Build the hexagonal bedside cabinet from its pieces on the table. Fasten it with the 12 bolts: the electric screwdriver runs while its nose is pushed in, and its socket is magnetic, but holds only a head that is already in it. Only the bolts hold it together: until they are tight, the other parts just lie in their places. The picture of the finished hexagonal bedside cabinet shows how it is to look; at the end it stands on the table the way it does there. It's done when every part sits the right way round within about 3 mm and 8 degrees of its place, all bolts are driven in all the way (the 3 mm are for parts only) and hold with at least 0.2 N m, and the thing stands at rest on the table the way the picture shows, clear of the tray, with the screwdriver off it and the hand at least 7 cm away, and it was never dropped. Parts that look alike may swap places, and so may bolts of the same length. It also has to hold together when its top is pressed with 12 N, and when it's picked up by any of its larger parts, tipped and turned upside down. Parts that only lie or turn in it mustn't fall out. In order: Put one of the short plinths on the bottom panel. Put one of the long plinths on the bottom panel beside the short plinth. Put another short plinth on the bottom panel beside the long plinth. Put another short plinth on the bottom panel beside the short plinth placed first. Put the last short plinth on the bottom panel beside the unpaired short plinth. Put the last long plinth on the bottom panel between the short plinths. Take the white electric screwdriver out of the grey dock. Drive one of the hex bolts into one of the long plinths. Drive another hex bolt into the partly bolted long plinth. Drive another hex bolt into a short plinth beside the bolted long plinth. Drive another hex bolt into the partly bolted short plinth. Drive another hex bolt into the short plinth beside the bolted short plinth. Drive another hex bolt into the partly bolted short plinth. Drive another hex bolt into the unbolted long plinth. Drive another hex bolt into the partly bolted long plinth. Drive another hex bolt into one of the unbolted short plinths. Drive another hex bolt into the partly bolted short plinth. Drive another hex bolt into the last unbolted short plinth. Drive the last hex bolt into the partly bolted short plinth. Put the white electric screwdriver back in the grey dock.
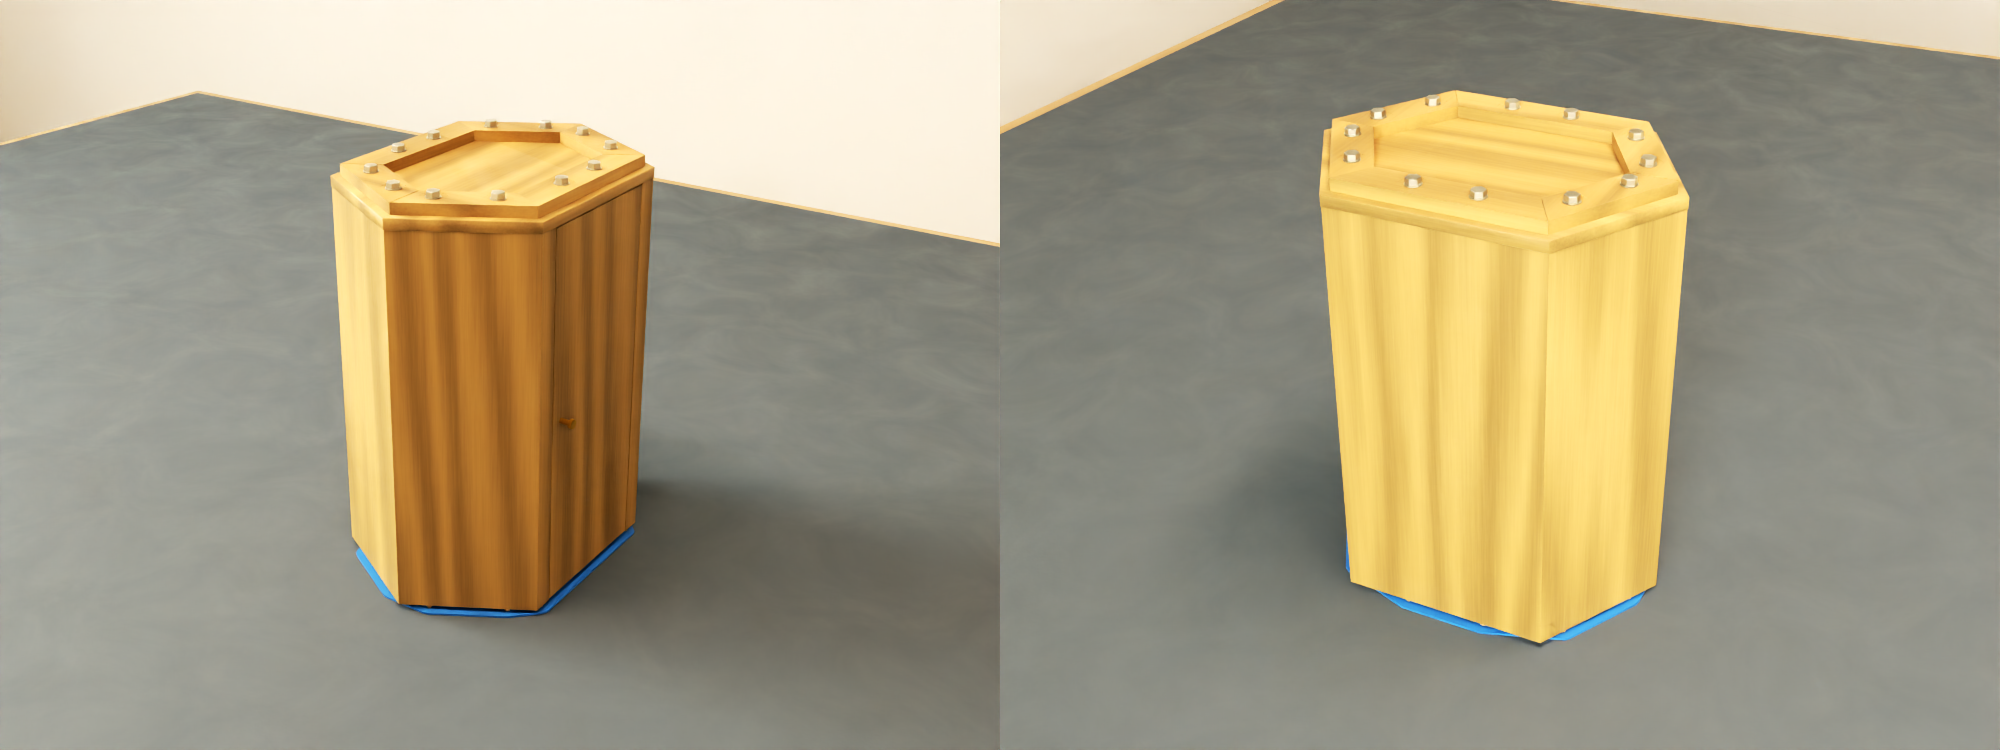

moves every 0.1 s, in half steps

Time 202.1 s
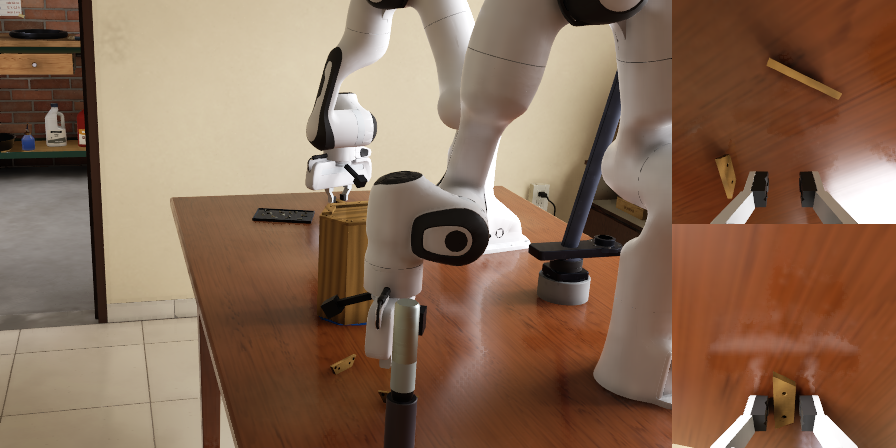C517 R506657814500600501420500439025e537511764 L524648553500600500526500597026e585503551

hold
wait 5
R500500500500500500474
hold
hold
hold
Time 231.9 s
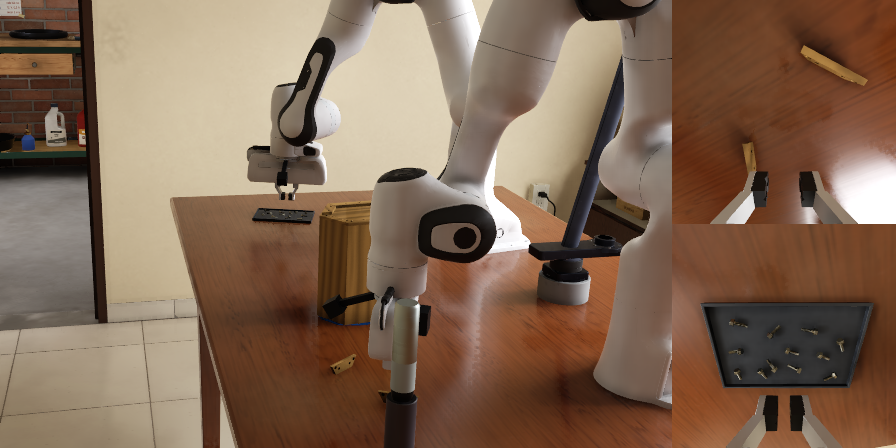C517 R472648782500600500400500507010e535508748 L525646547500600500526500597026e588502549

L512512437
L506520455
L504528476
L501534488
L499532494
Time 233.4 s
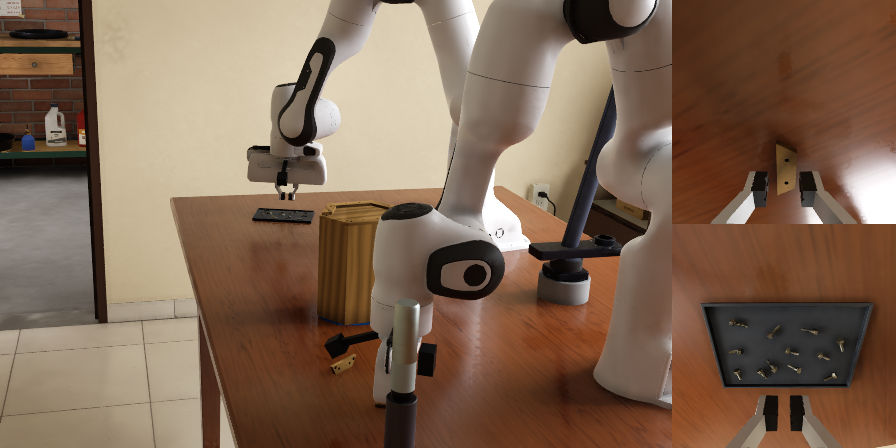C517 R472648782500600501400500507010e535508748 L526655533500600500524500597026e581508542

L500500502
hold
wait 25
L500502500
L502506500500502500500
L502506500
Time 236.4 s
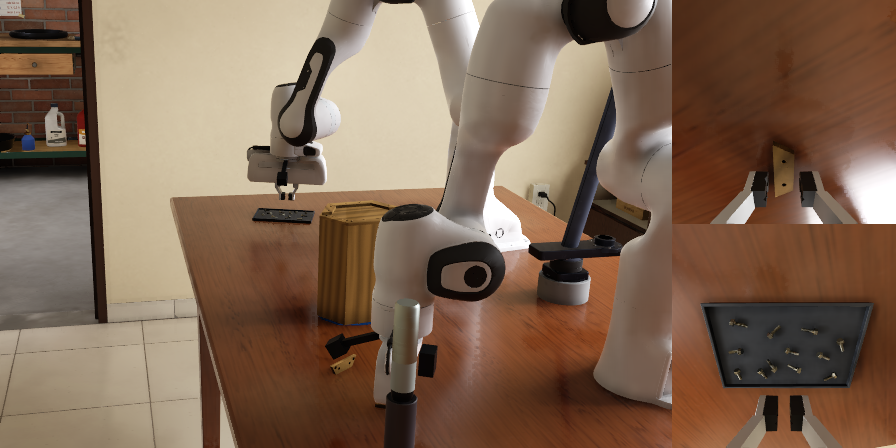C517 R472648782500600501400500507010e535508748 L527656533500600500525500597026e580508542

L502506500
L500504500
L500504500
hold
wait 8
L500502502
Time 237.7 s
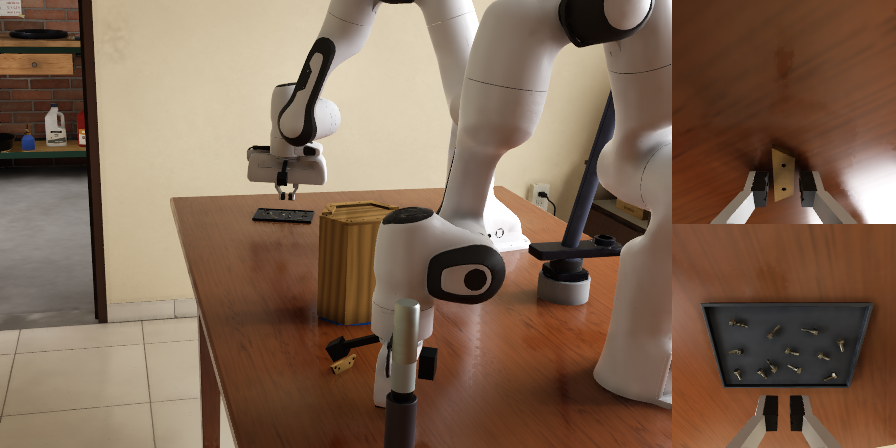C517 R472648782500600501400500507010e535508748 L527656533500600500525500597026e579509542

L500502502500500500474
hold
hold
hold
hold
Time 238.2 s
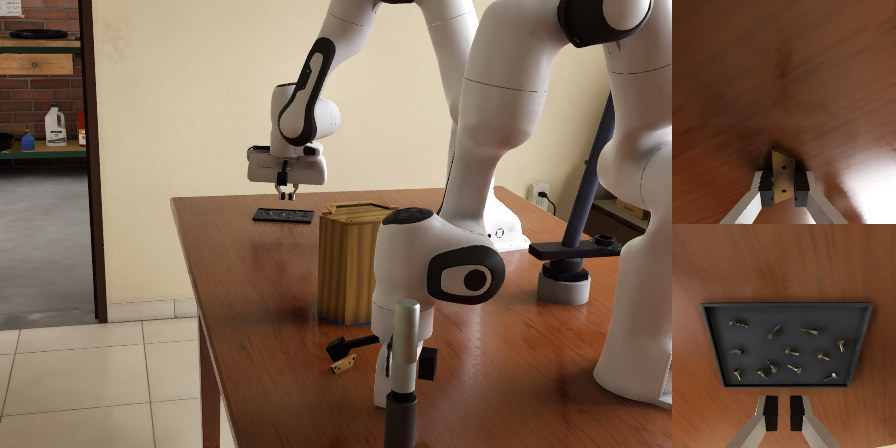C517 R472648782500600501400500507010e535508748 L527657533500600500525500597016e579509542

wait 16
L500492498
L500482498
L498464502
L497448508500502500500
L492428523500506500500
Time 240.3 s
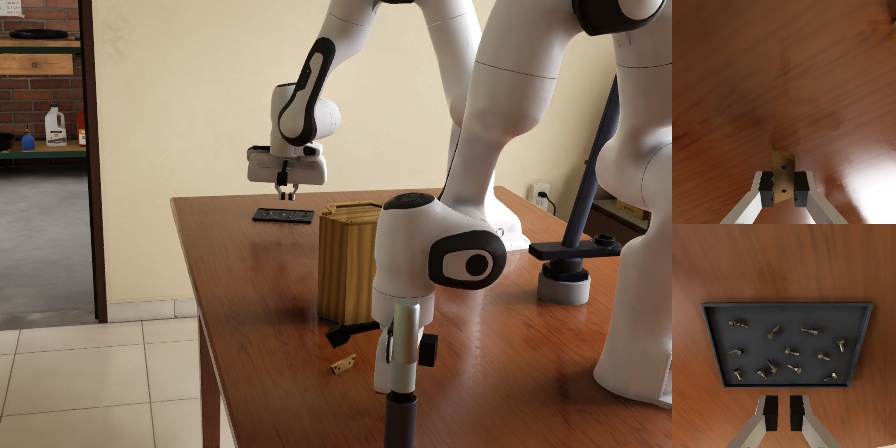C517 R472648782500600500400500507010e535508748 L526650534500600500525500597016e585504543

L488416537500510498500
L485414556500512498500
L485422568500514498500
L480428578500514500500
L474430583500514500500
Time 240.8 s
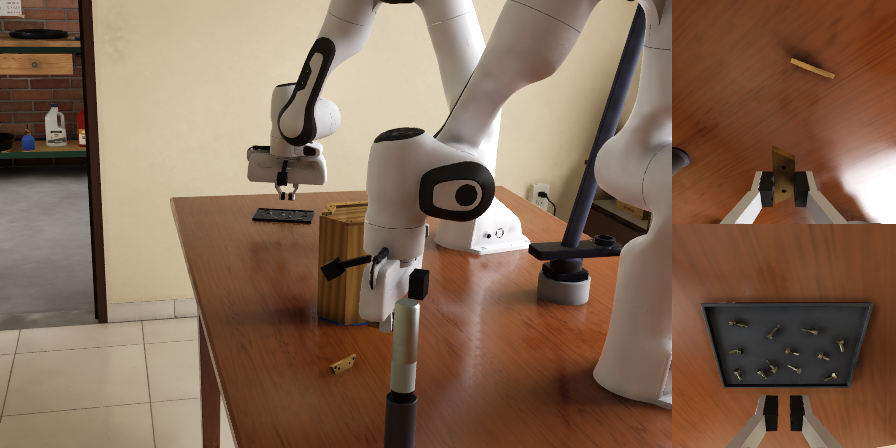C517 R472648782500600500400500507010e535508748 L523629549500600500536500593016e603495556

L472432583500514498500
L472434581502514498500
L472438583502514500500
L476442585500514500500
L477444591500514500500
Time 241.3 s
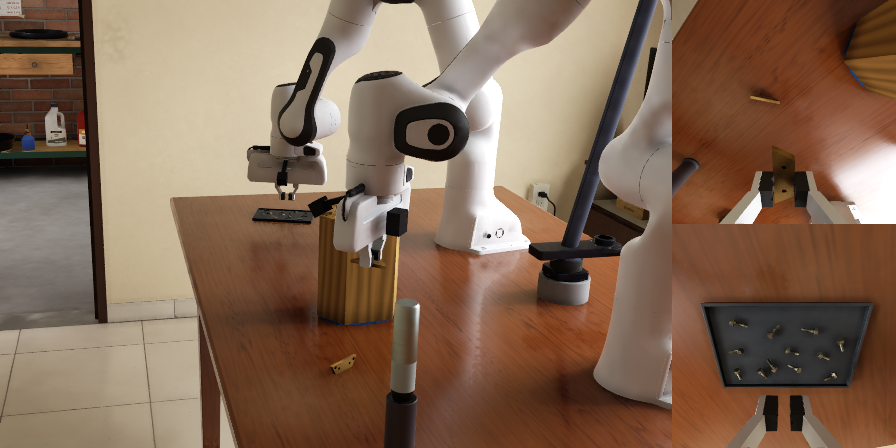C517 R472648782500600500400500507010e535508748 L516612571500600500547500588016e612493564

L473444595502514500500
L473448595502512500500
L475454591500512500500
L473460591500514500500
L471464593500514500500
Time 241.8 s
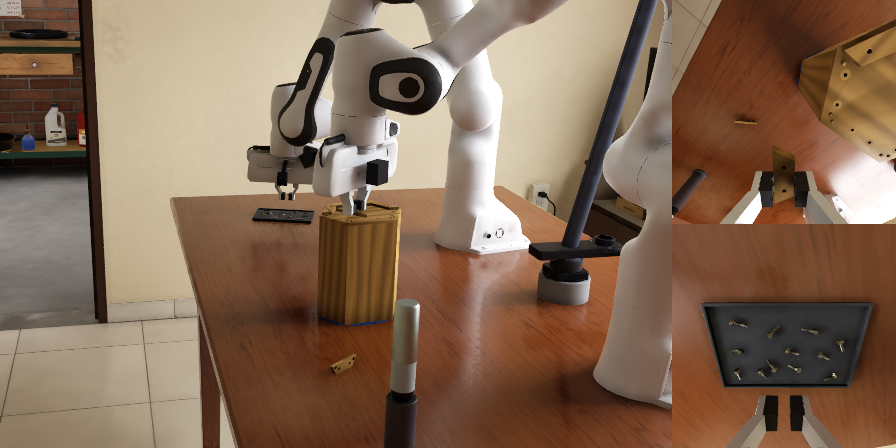C517 R472648782500600501400500507010e535508748 L510600593500600500556500583016e611494567

L474478583502510500500
L481492566502508500500
L486510546502506500500
L491524529500504500500
L493530513
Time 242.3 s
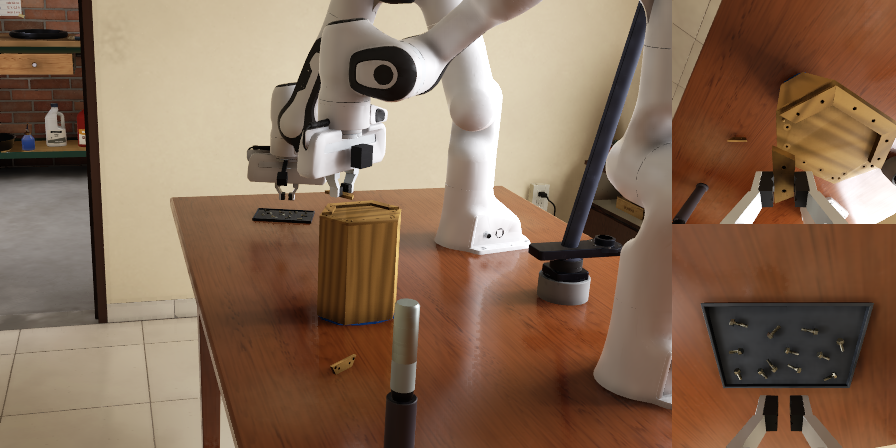C517 R472648782500600501400500507010e535508748 L505598611501600500563499578016e602496567

L496526504
L500514500
hold
L500500500
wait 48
L500502500
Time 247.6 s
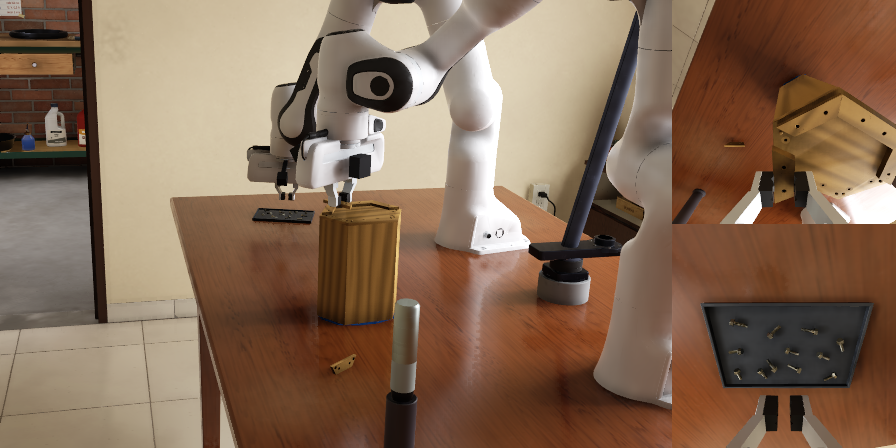C517 R472648782500600501400500507010e535508748 L504602612501600500563499578016e600496567

L498508500
L496516500
L496520500
L498518500
L500514502
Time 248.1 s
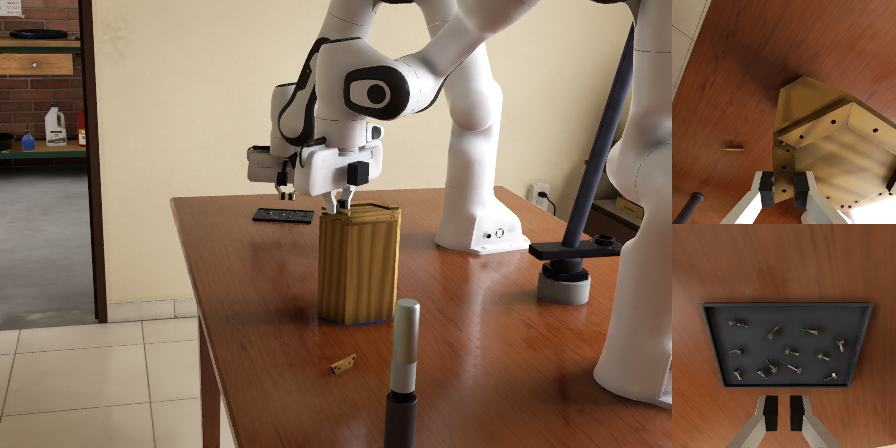C517 R472648782500600501400500507010e535508748 L504605612501600500563499578016e597497566

L500510504
L500506504
L500506504
L500506502
L500508502
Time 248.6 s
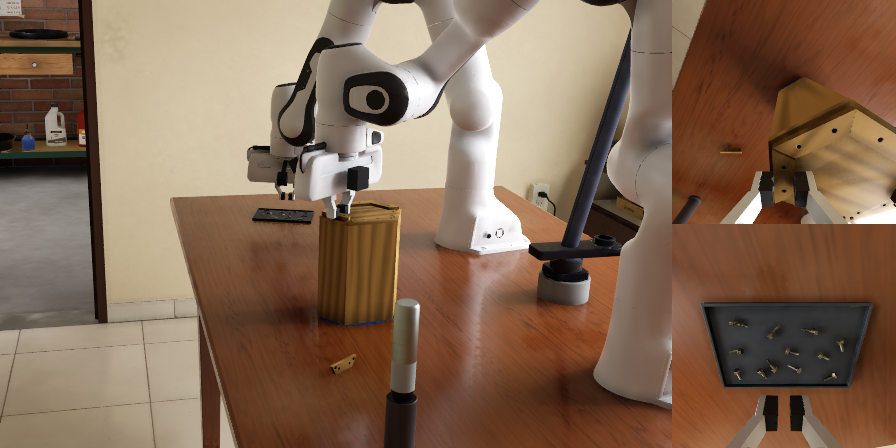C517 R472648782500600501400500507010e535508748 L504608613501600500563500578016e595498566

L500506500
L500508500
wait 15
L498504500
L498502500
L498500500500498500514
hold
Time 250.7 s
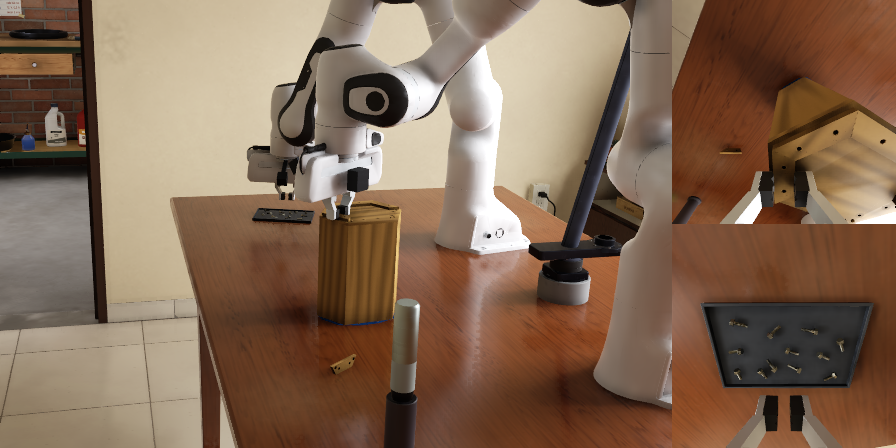C517 R472648782500600501400500507010e535508748 L504608613501600500563499578016e595498566

hold
hold
hold
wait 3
L500494500
L500486500
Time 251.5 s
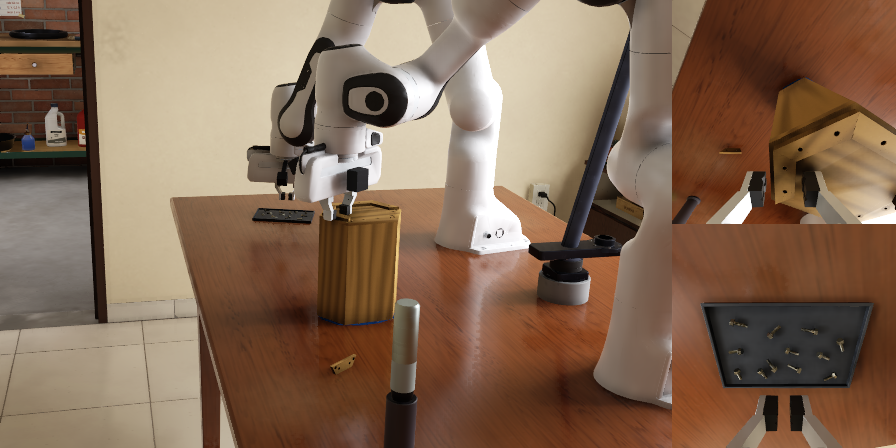C517 R472648782500600501400500507010e535508748 L503608613501600500562499578030e595498566

L500476500
L500464498
L497460490500494500496
L492464479500484500500
L488476457500472500500
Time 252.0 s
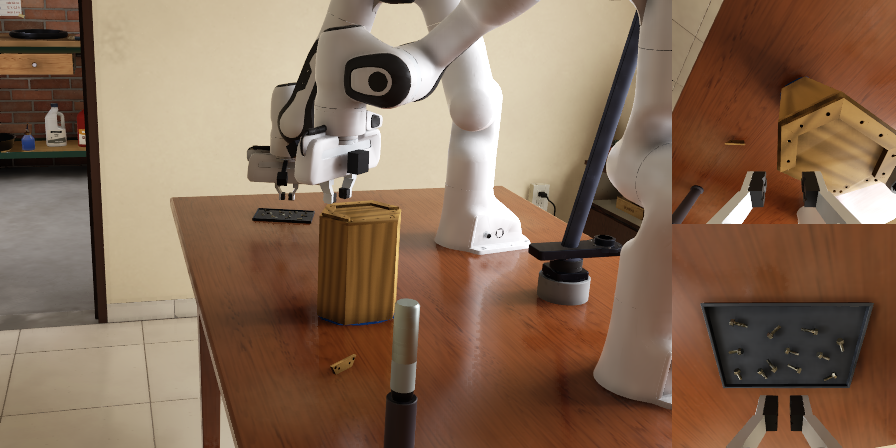C517 R472648782500600500400500507010e535508748 L503600611500600500558500581026e600496566

L481484436500458500500
L478498420500448500500
L475514410500440500500
L477532410500438500500
L479546416500438500500
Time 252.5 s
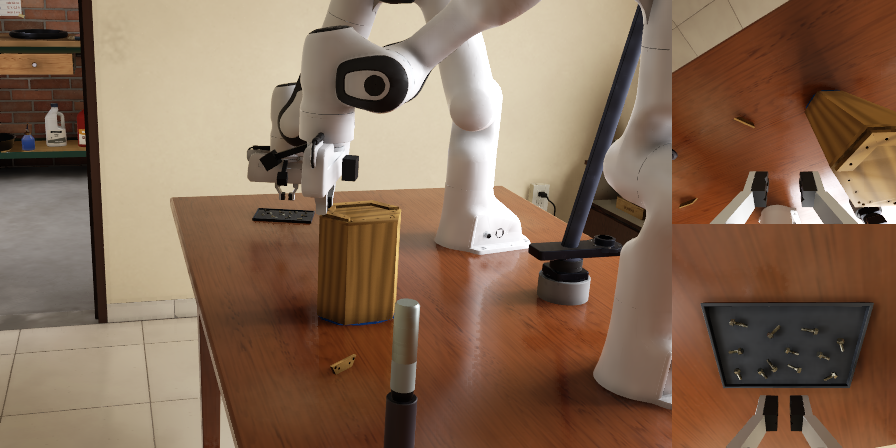C517 R472648782500600501400500507010e535508748 L497601590500600501514499599026e600496563

L480558426500438500500
L481568436500436500500
L482580443500436500500
L485590451500438500500
L488594461498440500500
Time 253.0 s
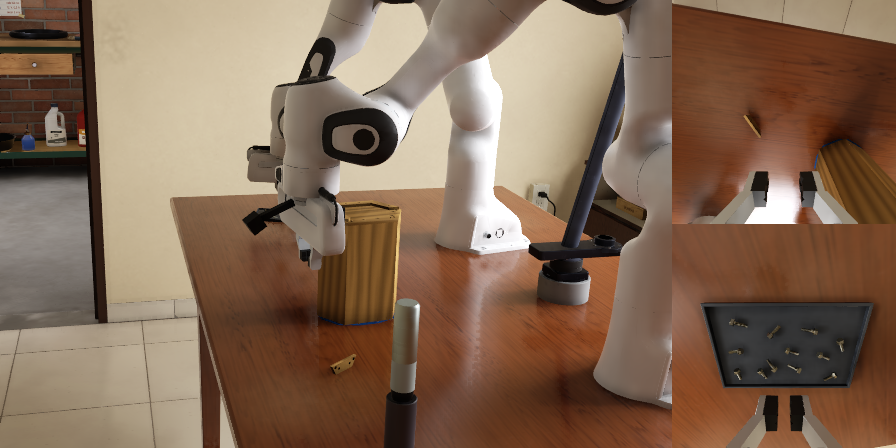C517 R472648782500600501400500507010e535508748 L492620573501600501456499590026e588501557

L491592473498440502500
L494584482500450502500
L497572486500466502500e455532488
L497552492500482502500
L498536498
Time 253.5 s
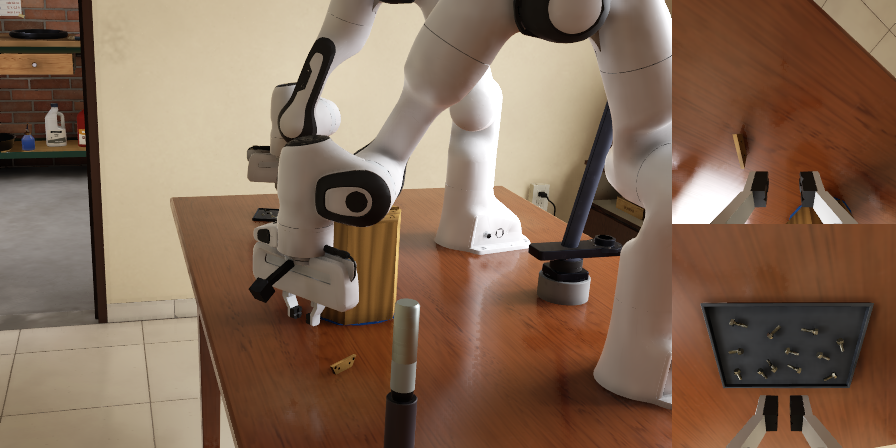C517 R472648782500600501400500507010e535508748 L491640568500600501425500566026e575510554

L498520502
hold
hold
hold
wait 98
L504496500500504500500
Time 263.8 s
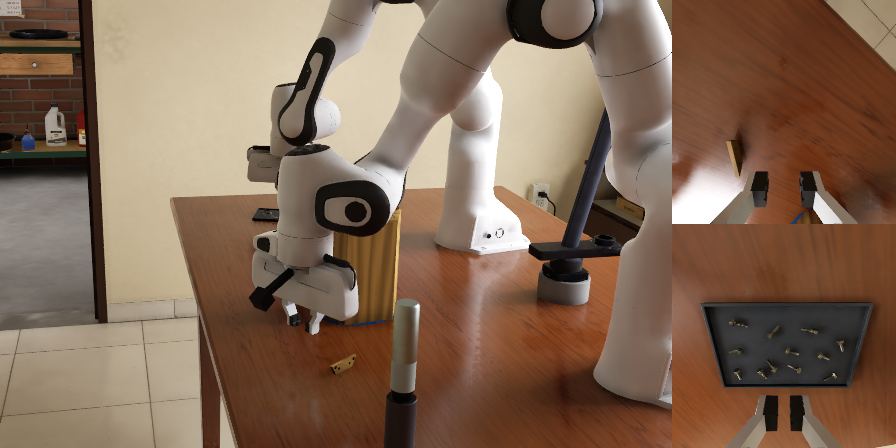C517 R472648782500600501400500507010e535508748 L490642568500600501425499566026e573511554

L508490497500512500500
L514492495500528500500
L518498494500544500500
L518502496500558500500
L516502494500562500500
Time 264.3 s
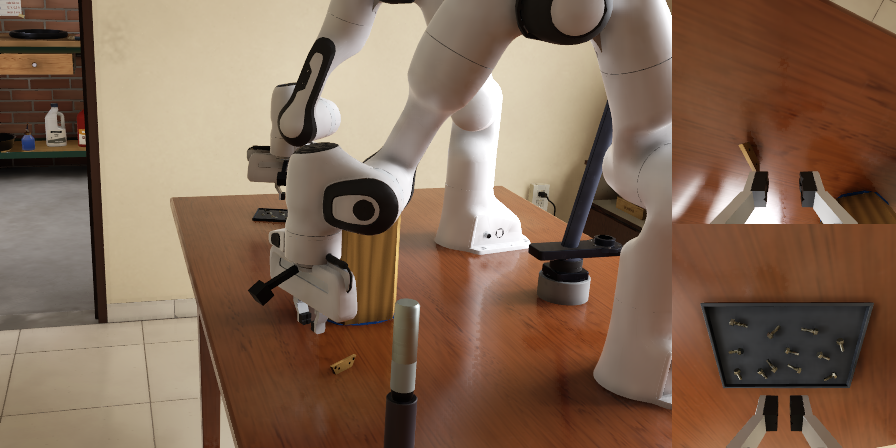C517 R472648782500600500400500507010e535508748 L494641567500600501448499586026e576509552

L512502495500564500500
L512502495500564500500
L510502495500564500500
L510502495500564500500
L512504495500562500500
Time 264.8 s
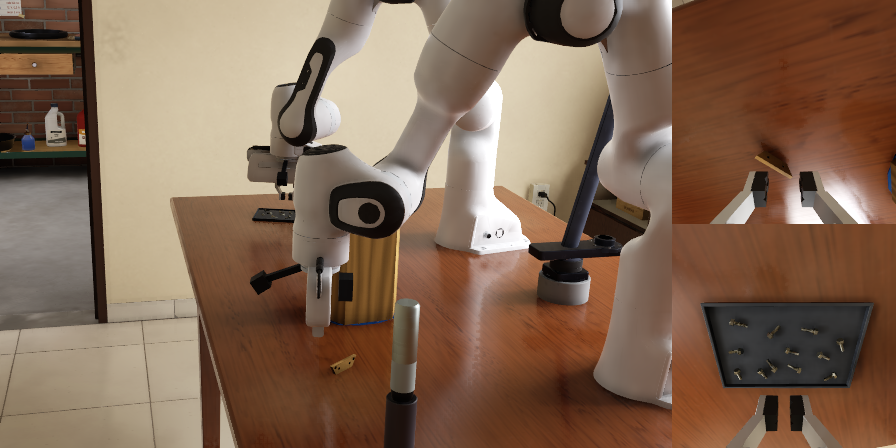C517 R472648782500600500400500507010e535508748 L497642566500600500507500600026e577509548

L512504495500562500500
L512504495500564500500
L512504495500564500500
L512504497500564500500e504504476
L512504497500562500500
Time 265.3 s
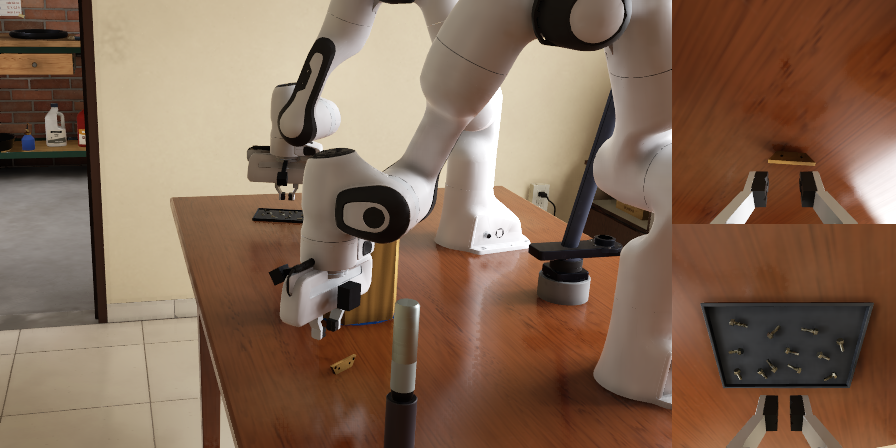C517 R472648782500600500400500507010e535508748 L500643564500600500562500579026e578509543

L512504497500562500500
L512504497500564500500
L512506495500564498500
L510506497500564498500
L510506497500562500500
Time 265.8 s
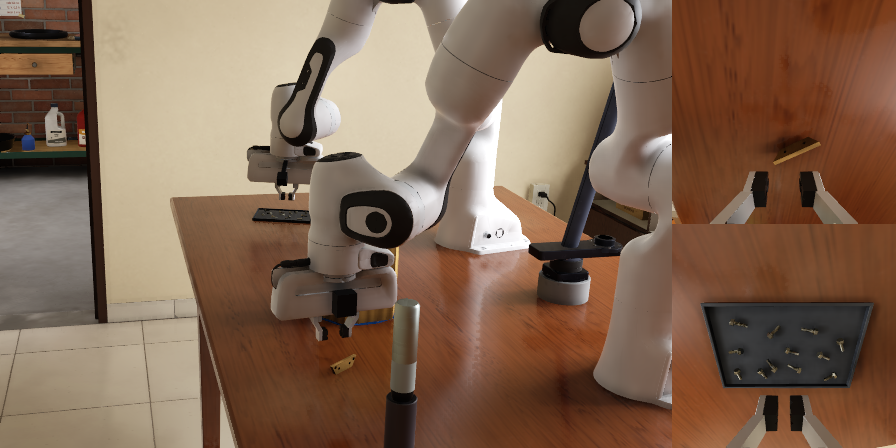C517 R472648782500600500400500507010e535508748 L503644563500600500595500530026e579510538

L510508497502562500500
L510508495502562500500
L510508497500564500500
L512508497500564500500
L512512497500564500500
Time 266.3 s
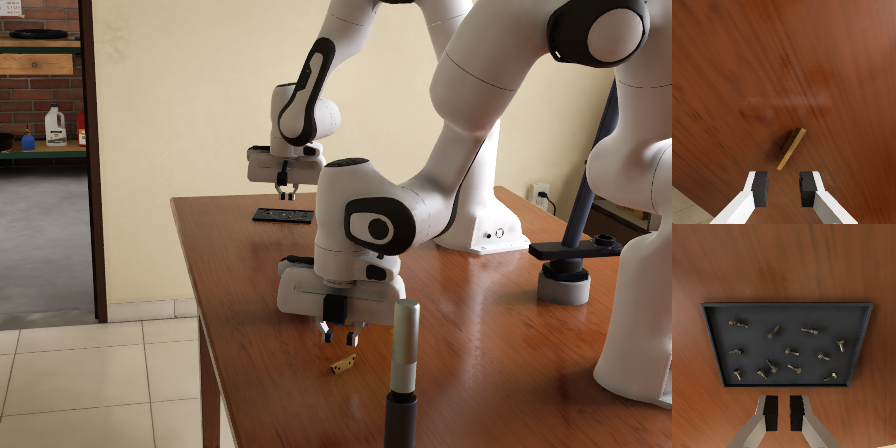C517 R472648782500600500400500507010e535508748 L505646563500600500597500477026e579512533

L511516493500560500500
L512520495500554500500
L508526497500534500500
L502532502500514500500
L500528500
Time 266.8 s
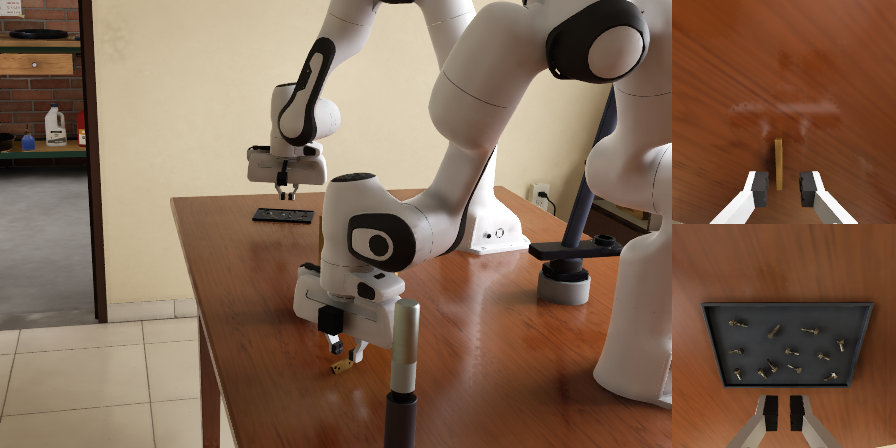C517 R472648782500600501400500507010e535508748 L508651562500600500577500436026e577516529

L506520495
L507508491
R500500500 L511504491
L509500491
L507500493
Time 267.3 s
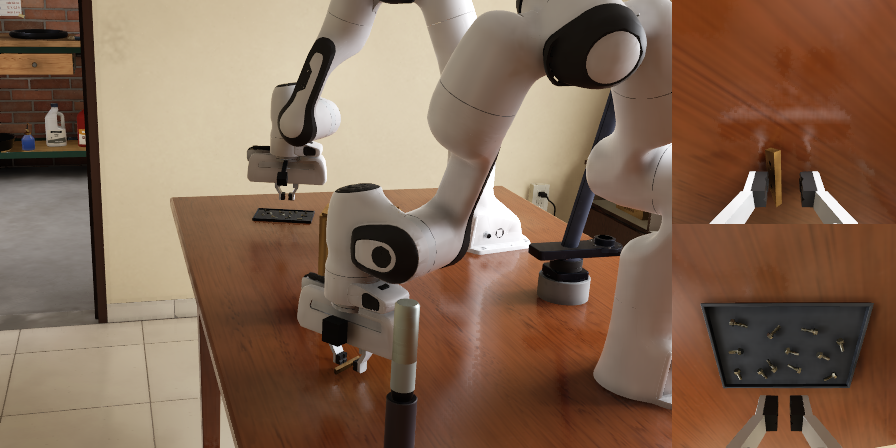C517 R472648782500600501400500507010e535508748 L510655560500600500577500436026e576517528

L502500498
L496502500
L494502505
L494502505
L496500504
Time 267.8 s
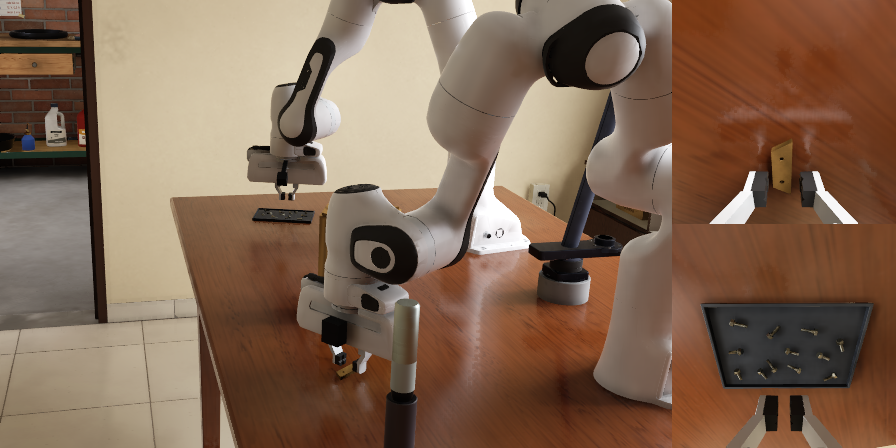C517 R472648782500600501400500507010e535508748 L509655560500600500577500436026e576517528

hold
hold
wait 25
L500502500
L500504502
L500506502
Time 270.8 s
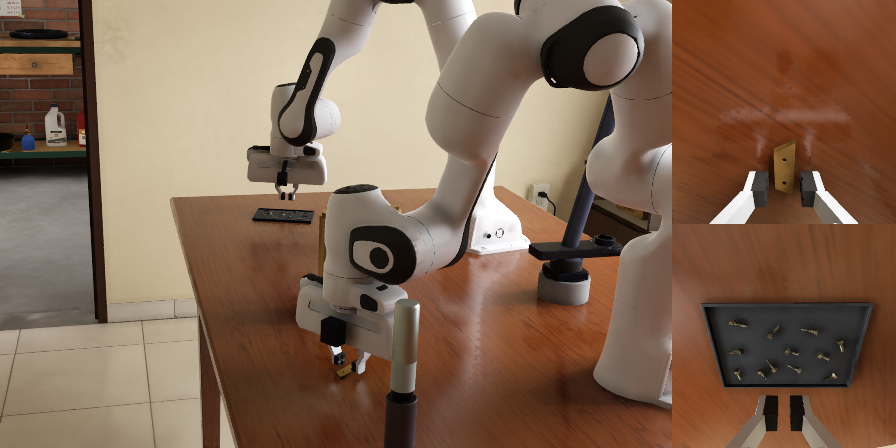C517 R472648782500600501400500507010e535508748 L509655560500600500577500436026e575517528

L500506502
L500506500
L502504500
L502502498
hold
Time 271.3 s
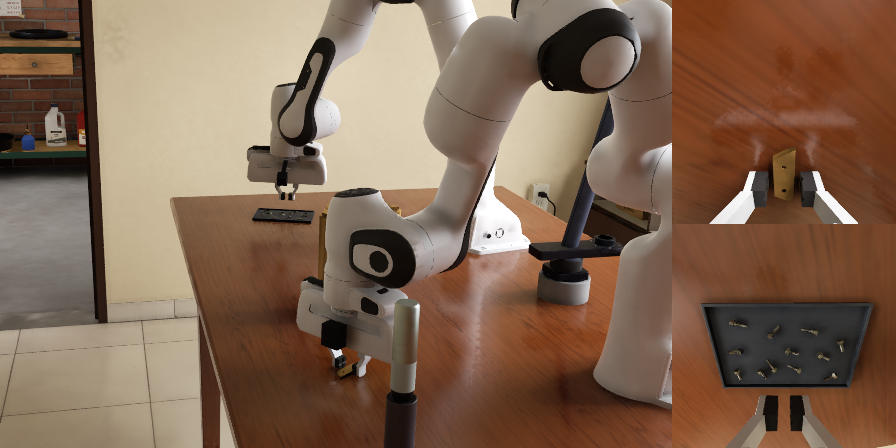C517 R472648782500600501400500507010e535508748 L509657561500600500577500436026e574518528

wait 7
L498502500
L498502500500500500474
hold
hold
hold
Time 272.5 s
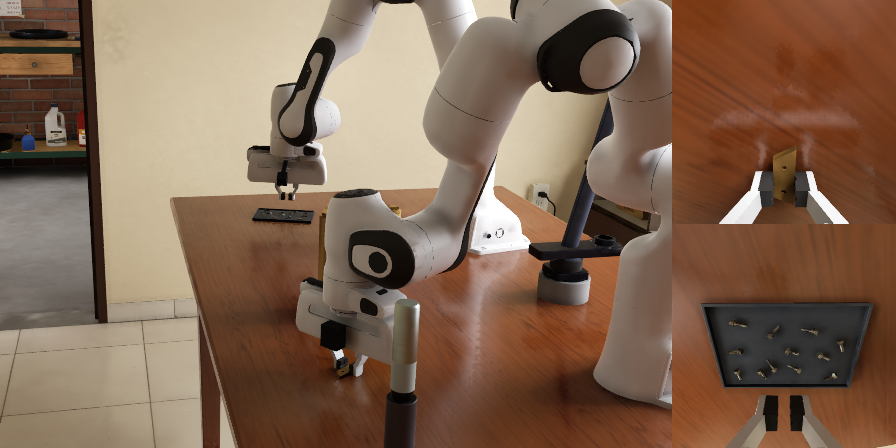C517 R472648782500600501400500507010e535508748 L509657561500600500577500436016e574518528

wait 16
L500498500
L500490502
L502474502e520486496
L500454502500498500500
L501432506502494500500
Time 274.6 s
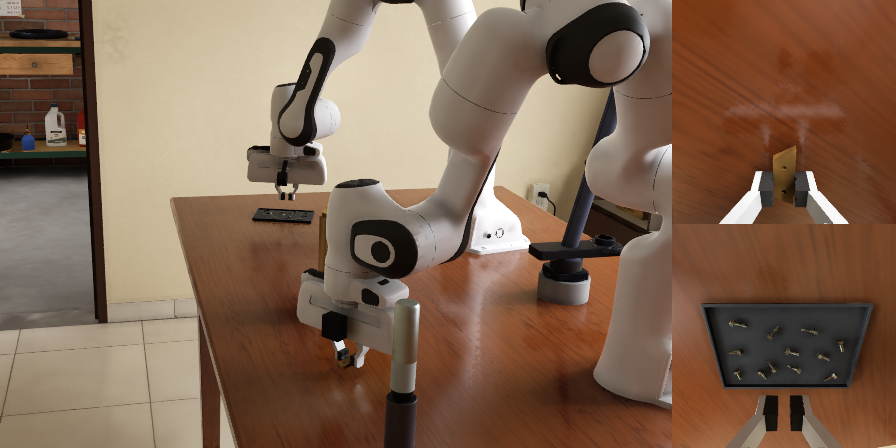C517 R472648782500600500400500507010e535508748 L509653561500600499577500437016e578515528

L504410518502490500500
L509398525500486498500
L509394531500484498500
L509404531500484498500
L511428529500488498500
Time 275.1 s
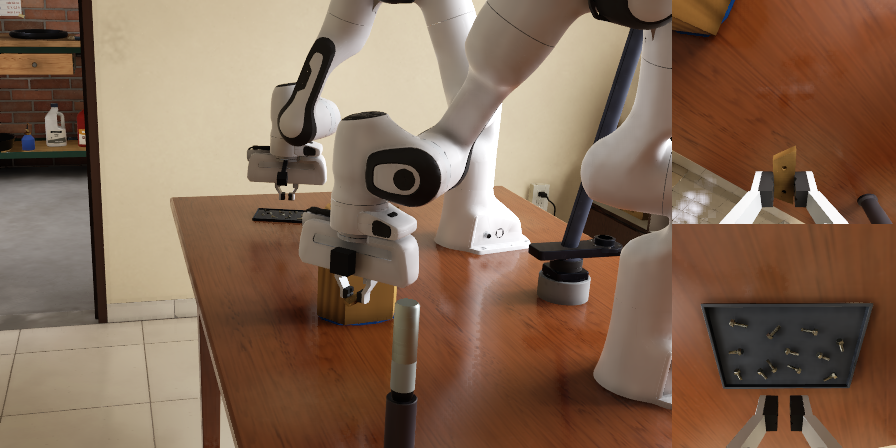C517 R472648782500600500400500507010e535508748 L511626567499600500585500447016e596499542

L511450525502490498500e544474558
L508460521502492500500e536482541
L508460523500492498500e533490507
L516446541500490498500e537498448
L522426558502486500500
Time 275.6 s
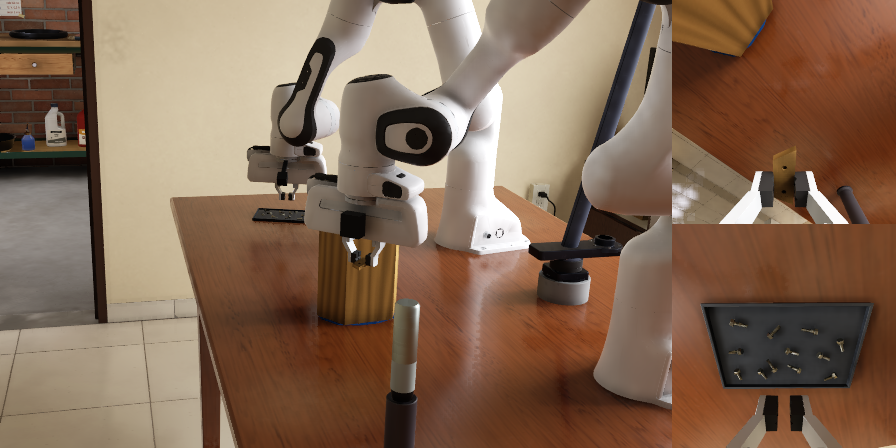C517 R472648782500600500400500507010e535508748 L514614575501600500589499455016e606495547

L521420572500482502500
L523430584500482500500
L527446594500484498500
R500500500 L530458598502484498500e503496512
L530476601500484500500
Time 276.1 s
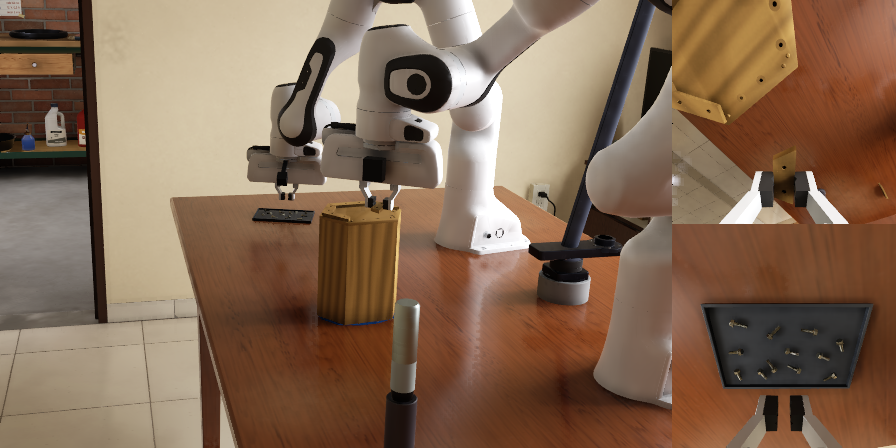C517 R472648781500600500400500507010e535508748 L520598594500600500595500468016e613496539

L528490602500484500500
L527506594502486500500
L526518580502488500500
L520530556502490500500
L514534537e495496549
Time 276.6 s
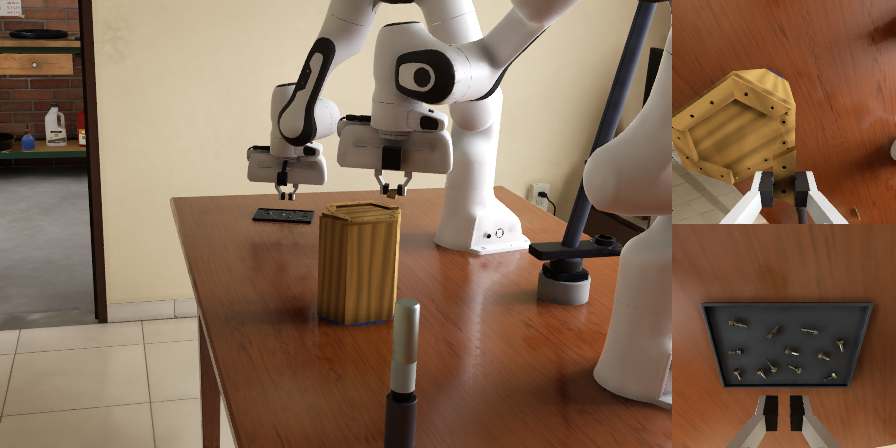C517 R472648782500600501400500507010e535508748 L528600619501600499598499482016e610494552

L506532518502498500500
L503526506
L500514500
hold
hold
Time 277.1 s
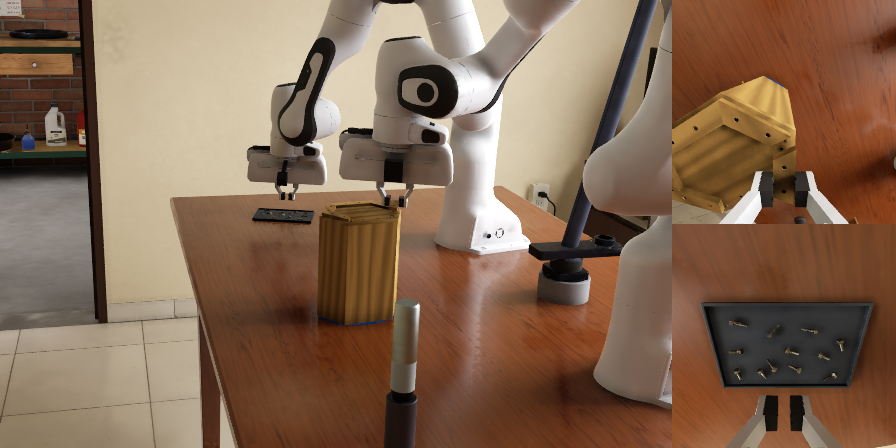C517 R472648782500600501400500507010e535508748 L529605621501600500599499483016e609494558

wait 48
L500502500
L500508500
L500512500
L498512502
L496510502
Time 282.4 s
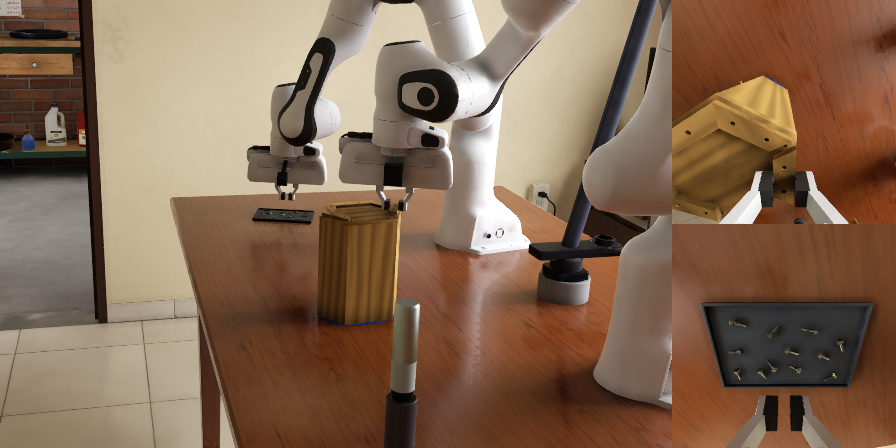C517 R472648782500600501400500507010e535508748 L529607621501600500599499483016e609494560

L496508504
L496506504
L498504502
L500508500
L502510500
hold
L502512500
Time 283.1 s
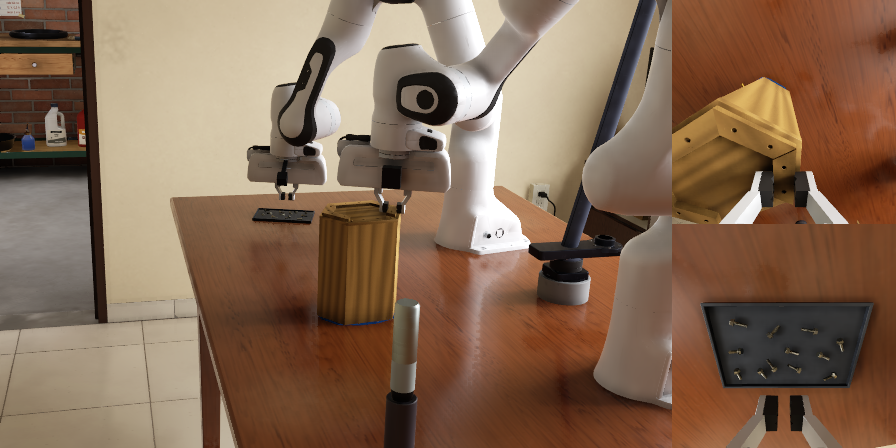C517 R472648782500600501400500507010e535508748 L528608622501600500599499483016e608494562

hold
hold
hold
hold
hold
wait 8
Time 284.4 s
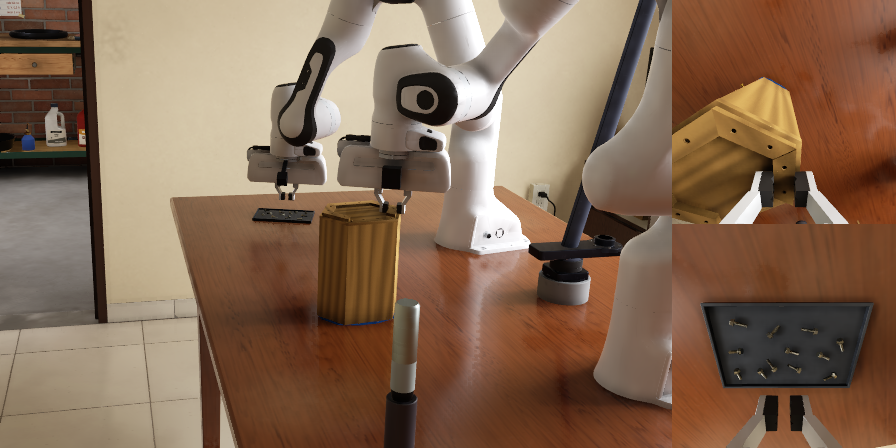C517 R472648782500600501400500507010e535508748 L528608622501600500599499483016e608494562

hold
L500508500
L500502500
L500500500500498500514
hold
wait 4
